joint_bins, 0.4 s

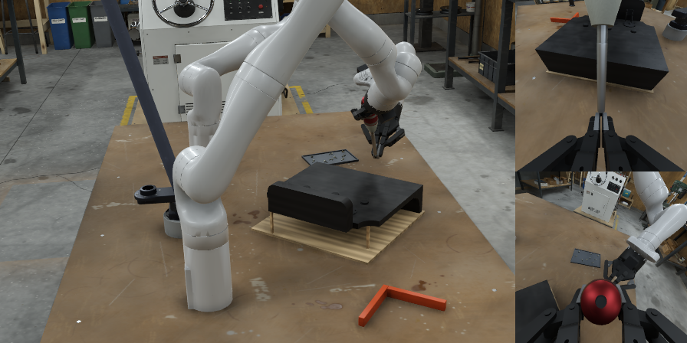R joints 20 38 -7 97 -77 49 -35, 492 130 237, -1 85 -52, 93 20 31, 37. L joints -33 72 -53 70 7 77 111, 538 230 90, -36 -66 -66, -89 46 3, 2. Camera 100 -1606 814, 5 92 -38, 100 -7 -4

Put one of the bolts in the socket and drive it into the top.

128 128 128 128 128 128 128 82 119 124 126 143 125 111 127 1
